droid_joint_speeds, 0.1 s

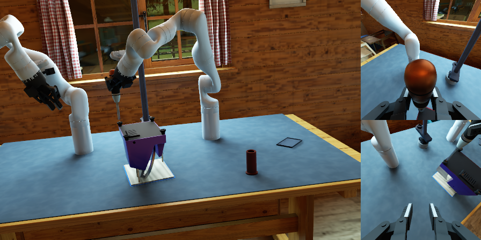R joints -48 37 -63 77 8 100 135, 420 -342 331, -34 35 -88, 54 84 12, 33. L joints 22 42 -21 62 -38 98 -69, 328 -107 364, -72 -41 -56, -50 87 -1, 35. Camera 1786 22 599, -96 8 -27, 11 99 -8

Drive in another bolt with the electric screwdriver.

[0.00, 0.00, 0.00, 0.00, 0.00, 0.00, 0.00, 0.61, 0.00, 0.01, 0.00, 0.04, 0.01, -0.04, 0.04, 0.98]
